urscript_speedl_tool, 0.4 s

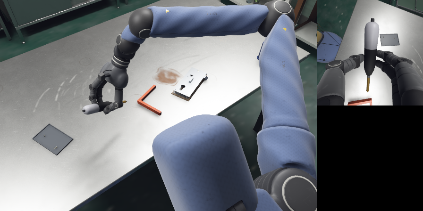R -210 783 677, -42 86 -30, -73 -12 67, 26, tips 0 -26 176, 15 23 178, -15 23 178. Base. Camera 997, 0 76 65, 100 0 0

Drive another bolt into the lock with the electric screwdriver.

speedl(in_tool([-0.172, -0.017, -0.125, -0.08, 0.50, 0.11]), a=5)
rq_move(235)
set_thumb([0.000, 0.000, 0.000])
set_index([0.000, 0.000, 0.000])
set_middle([0.000, 0.000, 0.000])
set_base([0.000, 0.000, 0.000])
